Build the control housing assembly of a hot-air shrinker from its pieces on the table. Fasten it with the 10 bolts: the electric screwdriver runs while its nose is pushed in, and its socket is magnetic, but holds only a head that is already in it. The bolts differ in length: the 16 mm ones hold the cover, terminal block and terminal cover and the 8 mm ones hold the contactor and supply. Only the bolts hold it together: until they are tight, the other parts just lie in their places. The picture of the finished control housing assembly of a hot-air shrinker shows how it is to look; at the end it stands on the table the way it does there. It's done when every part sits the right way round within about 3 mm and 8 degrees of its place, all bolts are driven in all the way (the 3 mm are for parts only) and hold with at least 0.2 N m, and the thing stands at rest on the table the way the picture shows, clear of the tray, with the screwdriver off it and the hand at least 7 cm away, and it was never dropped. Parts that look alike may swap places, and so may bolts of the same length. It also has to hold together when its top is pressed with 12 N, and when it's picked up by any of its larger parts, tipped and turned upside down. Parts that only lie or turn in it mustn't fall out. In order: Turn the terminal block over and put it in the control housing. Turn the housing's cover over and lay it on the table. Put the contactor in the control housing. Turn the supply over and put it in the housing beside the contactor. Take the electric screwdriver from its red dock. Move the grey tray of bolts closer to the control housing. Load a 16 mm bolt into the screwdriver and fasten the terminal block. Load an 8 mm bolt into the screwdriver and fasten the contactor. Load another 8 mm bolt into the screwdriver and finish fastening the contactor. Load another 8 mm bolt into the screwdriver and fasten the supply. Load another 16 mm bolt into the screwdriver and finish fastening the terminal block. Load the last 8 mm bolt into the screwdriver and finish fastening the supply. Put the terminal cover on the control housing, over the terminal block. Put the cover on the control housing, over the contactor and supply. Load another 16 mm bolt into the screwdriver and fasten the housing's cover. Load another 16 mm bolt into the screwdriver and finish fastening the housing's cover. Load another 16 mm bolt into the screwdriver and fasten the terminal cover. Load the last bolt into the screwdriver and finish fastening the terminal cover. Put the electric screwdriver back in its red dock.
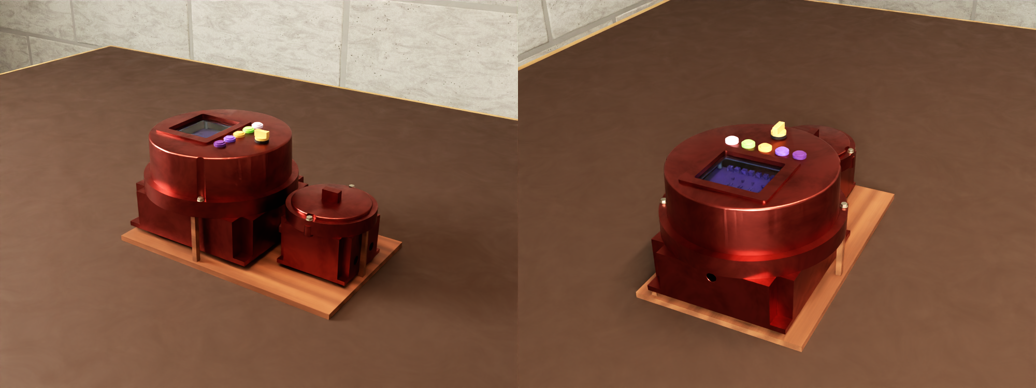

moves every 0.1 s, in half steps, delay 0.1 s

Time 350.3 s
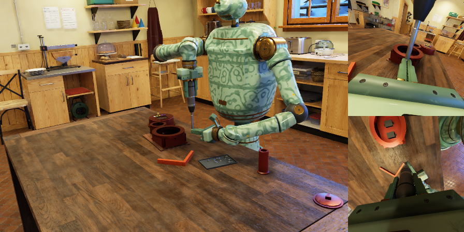C517 R514589603500600500595500532036e481542668 L513632603426510567567499574002e623606570

R500494503
hold
R502496501500500500500
hold
hold
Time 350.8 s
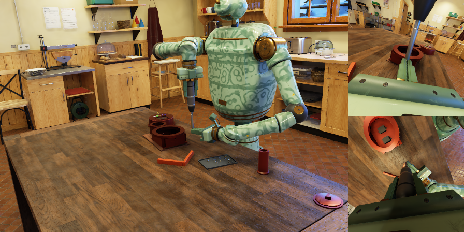C517 R514589603500600499597500523036e481541668 L513632603426510567567499574002e623606570

hold
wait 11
L502500501498500499514
L502500501498500499507
hold
hold
